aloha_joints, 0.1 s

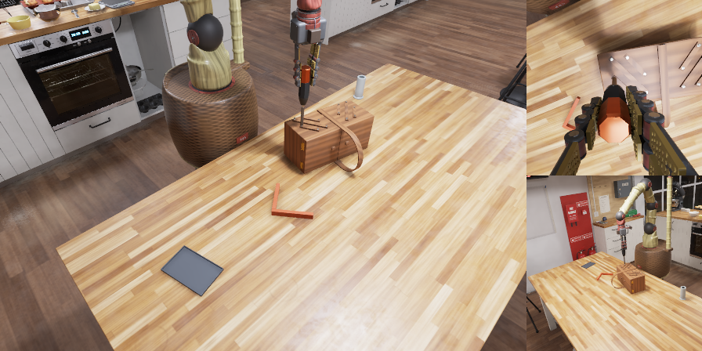R joints -10 -11 27 109 1 55 30, 442 77 1094, -2 0 -100, 35 94 0, 31. Torso joints 225. Base. Camera 1090 -684 1587, -55 49 -67, 68 73 -2
[-0.179, -0.194, 0.474, 1.909, 0.010, 0.962, 0.526, 0.24, 0.225, 0.000, 0.000, 0.000]

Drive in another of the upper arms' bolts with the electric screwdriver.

[-0.180, -0.190, 0.477, 1.910, 0.007, 0.957, 0.530, 0.00, 0.225, 0.000, 0.000, 0.000]
